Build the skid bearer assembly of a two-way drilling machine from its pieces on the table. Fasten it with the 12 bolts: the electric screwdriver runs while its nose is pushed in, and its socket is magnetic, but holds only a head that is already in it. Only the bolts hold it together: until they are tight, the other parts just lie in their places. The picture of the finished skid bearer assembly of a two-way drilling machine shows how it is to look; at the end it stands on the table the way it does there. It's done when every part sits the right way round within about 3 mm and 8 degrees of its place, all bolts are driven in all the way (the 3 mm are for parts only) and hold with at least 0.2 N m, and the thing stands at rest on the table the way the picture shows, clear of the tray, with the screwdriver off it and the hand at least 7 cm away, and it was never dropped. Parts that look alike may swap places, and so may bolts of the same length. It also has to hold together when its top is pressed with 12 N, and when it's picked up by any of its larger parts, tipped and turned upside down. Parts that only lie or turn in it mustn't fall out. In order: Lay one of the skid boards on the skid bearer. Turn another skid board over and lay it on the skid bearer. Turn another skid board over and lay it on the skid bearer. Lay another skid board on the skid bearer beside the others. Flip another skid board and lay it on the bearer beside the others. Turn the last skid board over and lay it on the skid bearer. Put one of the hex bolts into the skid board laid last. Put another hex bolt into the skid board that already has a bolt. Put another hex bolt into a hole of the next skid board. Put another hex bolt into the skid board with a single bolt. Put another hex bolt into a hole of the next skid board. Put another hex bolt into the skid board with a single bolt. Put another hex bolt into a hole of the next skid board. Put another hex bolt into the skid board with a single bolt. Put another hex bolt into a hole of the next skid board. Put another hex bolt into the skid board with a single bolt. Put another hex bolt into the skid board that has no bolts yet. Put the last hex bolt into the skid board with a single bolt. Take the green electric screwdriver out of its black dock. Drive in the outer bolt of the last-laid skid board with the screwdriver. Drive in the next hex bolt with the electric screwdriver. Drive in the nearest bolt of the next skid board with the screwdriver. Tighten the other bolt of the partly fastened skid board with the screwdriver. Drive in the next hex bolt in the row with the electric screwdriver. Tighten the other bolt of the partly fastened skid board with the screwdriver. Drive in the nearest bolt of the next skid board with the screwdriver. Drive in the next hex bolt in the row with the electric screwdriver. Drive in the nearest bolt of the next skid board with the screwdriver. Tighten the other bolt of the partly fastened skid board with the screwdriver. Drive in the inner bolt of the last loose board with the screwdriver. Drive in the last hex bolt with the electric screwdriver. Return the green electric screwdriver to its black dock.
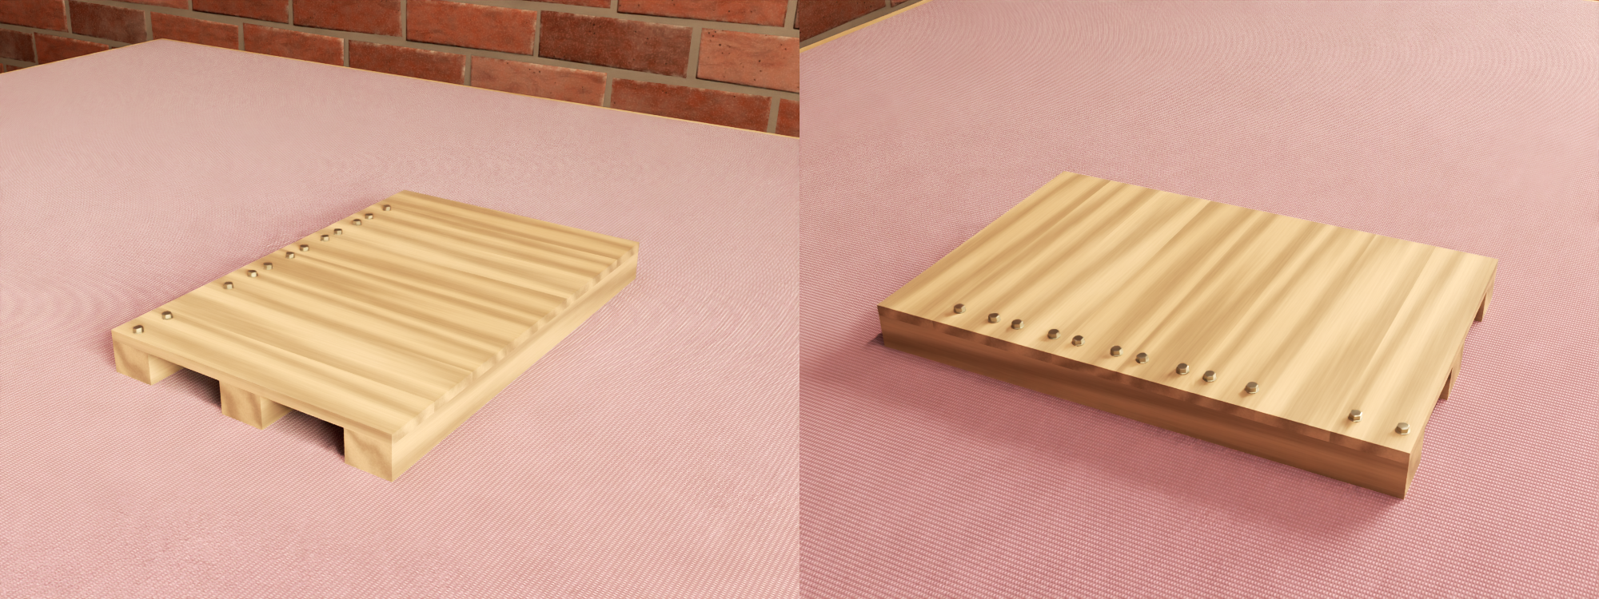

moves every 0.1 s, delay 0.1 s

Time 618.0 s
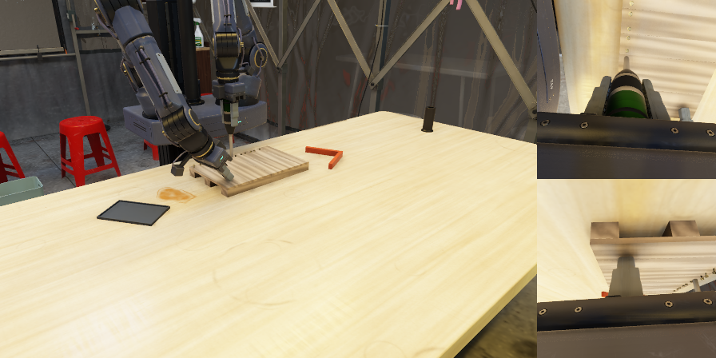C523 R469612510544579543429500571000e409499507 L466586556500600501564501423038e458468606

hold
L500504502
hold
hold
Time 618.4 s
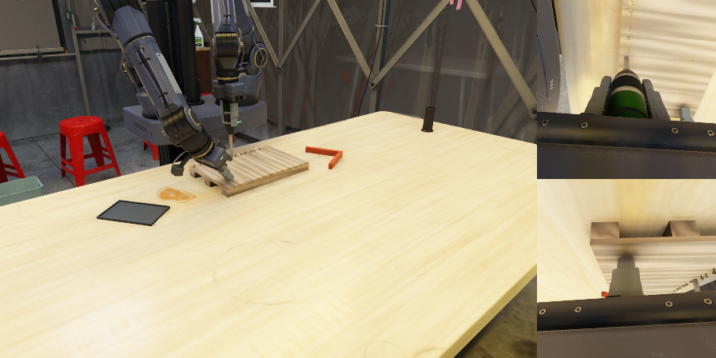C523 R469612510544579543429500571000e409499507 L466586556500600501563501423038e458468606

hold
hold
hold
hold
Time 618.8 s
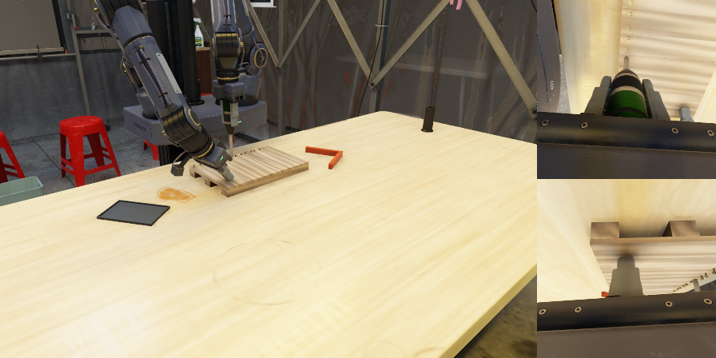C523 R469612510544579543429500571000e409499507 L466586556500600501563500423038e458468606

hold
hold
hold
hold
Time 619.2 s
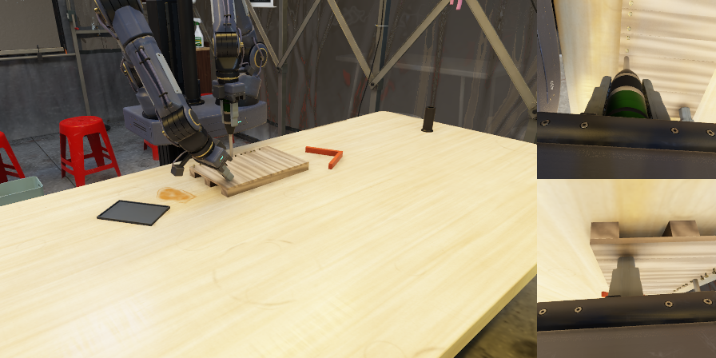C523 R469612510544579543429500571000e409499507 L466586556500600501563500423038e458468606

hold
hold
hold
hold
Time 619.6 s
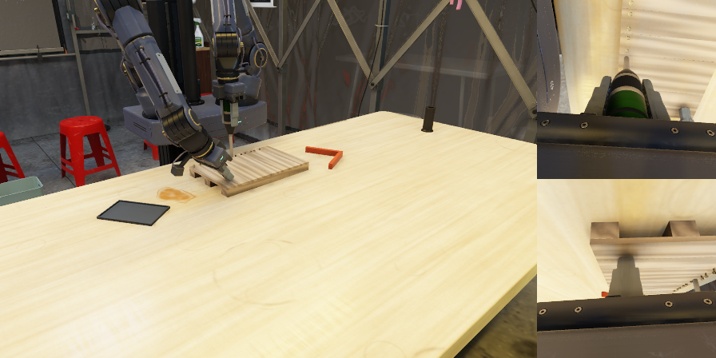C523 R469612510544579543429500571000e409499507 L466586556500600501563500423038e458468606

hold
hold
hold
hold
